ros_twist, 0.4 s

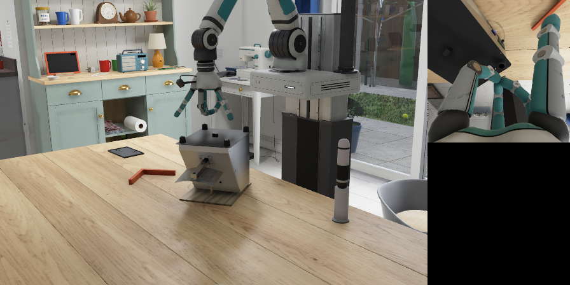R 472 59 238, 0 2 -100, -84 -54 -1, 1, tips 0 -8 132, 101 -33 139, 6 7 132, -6 6 132, -95 -31 142. Base. Camera 1396 1487 571, -54 -81 -24, -83 56 -2

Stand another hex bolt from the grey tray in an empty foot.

twist: {linear: {x: 0.003, y: -0.001, z: -0.008}, angular: {x: 0.61, y: 0.12, z: -0.46}}
gripper: {position: 0.000}
thumb: {thumb_x: 0.000, thumb_y: 0.000, thumb_z: 0.000}
index: {index_x: 0.000, index_y: 0.000, index_z: 0.000}
middle: {middle_x: 0.000, middle_y: 0.000, middle_z: 0.000}
ring: {ring_x: 0.000, ring_y: 0.000, ring_z: 0.000}
little: {little_x: 0.000, little_y: 0.000, little_z: 0.000}
cmd_vel: {linear: {x: 0.000, y: 0.000}, angular: {z: 0.000}}
